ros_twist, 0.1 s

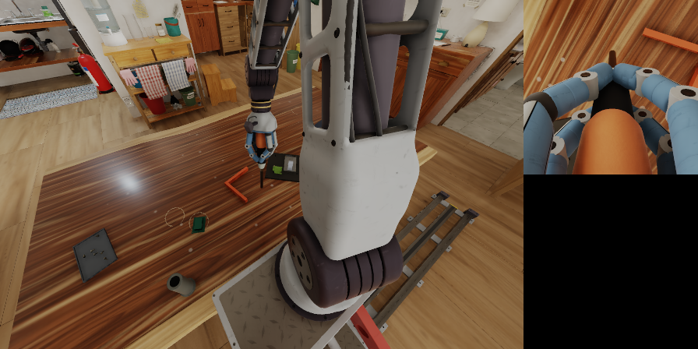R 631 -96 965, -28 17 -95, 83 54 -15, 0, tips 19 -5 146, 18 9 146, -18 9 147, -18 -6 146. Base. Head -34 50. Camera 273 147 1383, 53 -36 -77, -56 -83 0

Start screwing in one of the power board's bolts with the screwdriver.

twist: {linear: {x: 0.100, y: -0.256, z: -0.054}, angular: {x: 0.20, y: 0.11, z: -0.63}}
gripper: {position: 0.000}
thumb: {thumb_x: 0.000, thumb_y: 0.000, thumb_z: 0.000}
index: {index_x: 0.000, index_y: 0.000, index_z: 0.000}
middle: {middle_x: 0.000, middle_y: 0.000, middle_z: 0.000}
ring: {ring_x: 0.000, ring_y: 0.000, ring_z: 0.000}
cmd_vel: {linear: {x: 0.000, y: 0.000}, angular: {z: 0.00}}
head: {pan: 0.00, tilt: 0.00}
